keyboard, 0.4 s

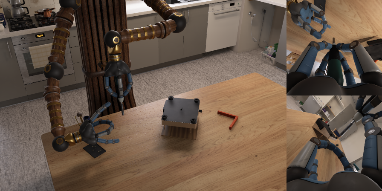R -199 899 1225, 89 -8 45, 44 -11 -89, 0, tips 0 -7 163, 116 0 177, 0 8 163, -116 0 177. L -148 742 1270, 6 99 -14, -22 15 96, 26, tips 0 22 178, 23 0 178, 0 -23 179, -22 -1 178. Base. Camera 1832, -2 51 86, 100 4 0

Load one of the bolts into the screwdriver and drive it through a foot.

R> d37 r7 w17 i7 e1 L> x15
